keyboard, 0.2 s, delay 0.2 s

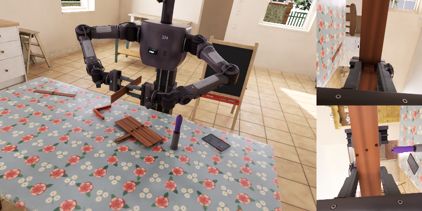R -90 455 1067, 93 0 -37, 0 100 0, 39. L -91 455 1005, -93 1 37, -1 -100 0, 28. Base. Camera 781, 5 46 88, 99 -12 0

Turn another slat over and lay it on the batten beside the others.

R> z23 L> x28
